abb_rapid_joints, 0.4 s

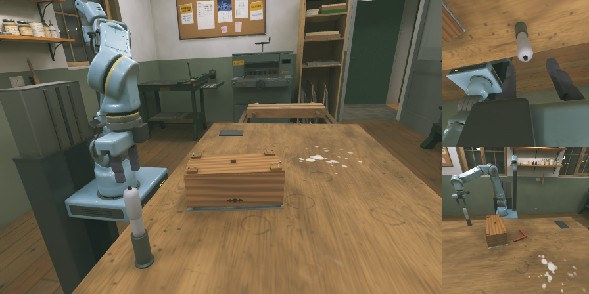R joints 17 18 -39 98 -10 80 -82, 367 -334 256, 1 0 -100, 0 -100 0, 47. Torso joints 405. Base. Camera 664 -782 479, -20 91 -35, 98 20 -5
MoveAbsJ [17.1,17.6,-39.1,98.5,-10.2,80.0,-82.4], vmax, fine, tool0;
g_MoveTo 47.2;
Set_torso [404.5];
Set_base [0.0,0.0,0.0];

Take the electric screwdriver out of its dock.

MoveAbsJ [17.1,17.1,-39.2,100.6,-10.2,78.4,-82.1], vmax, fine, tool0;
Set_base [-0.1,0.0,0.0];
